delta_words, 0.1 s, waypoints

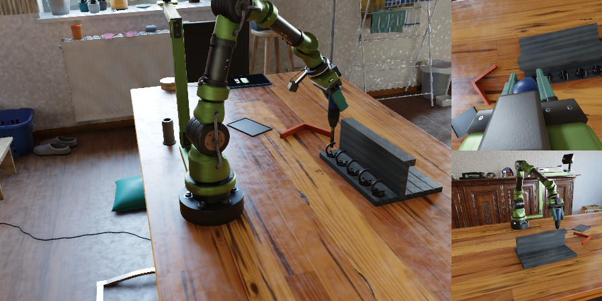R 316 504 1334, 50 85 15, 30 -1 -95, 40. Camera 1447, -2 44 90, 100 4 0

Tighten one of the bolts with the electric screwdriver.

R left 1 down 4 away 1 tipaway 0 close 40
